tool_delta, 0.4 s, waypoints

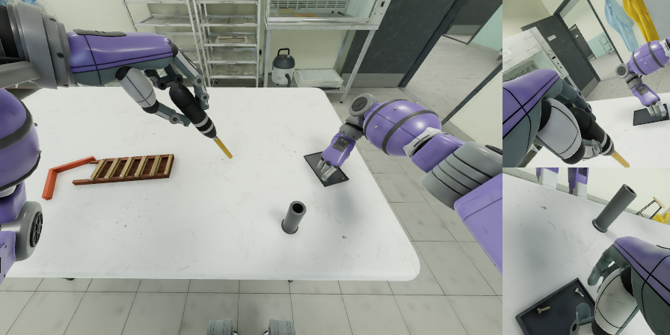R 260 452 346, -2 100 -2, -71 -3 -70, 17, tips 17 25 107, 17 69 108, 6 44 74, -10 40 66. L -95 145 246, 36 90 26, -65 44 -62, 22, tips 15 -25 124, 23 -63 125, 6 -61 126, -10 -43 56. Base. Head 0 50. Camera 1235, 0 77 64, 100 0 0

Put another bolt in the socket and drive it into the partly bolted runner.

R500500500500500500501t500500500i500500500m500500499r500501499 L500500499500500500485t501478493i498510497m500512494r500500500 B500500500
